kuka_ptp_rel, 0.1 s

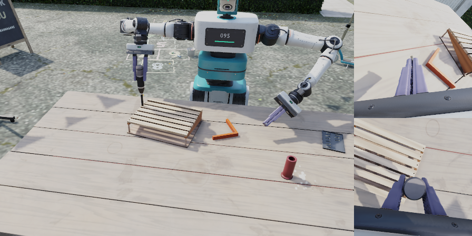R joints 105 94 -83 128 -89 90 -147, 379 -400 236, 35 1 -94, 1 -100 -1, 36. L joints 49 85 -83 117 -24 12 -52, 453 232 84, 56 -68 -47, -39 -72 57, 2. Torso joints 318. Base. Camera 1634 -20 875, -82 -13 -56, -15 99 0

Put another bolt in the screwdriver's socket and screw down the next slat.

R: GRIP(20.3)
L: PTP_REL {A1 -2.65, A2 -2.80, A3 2.72, A4 -1.53, A5 2.27, A6 2.62, A7 -7.57}
L: GRIP(0.1)
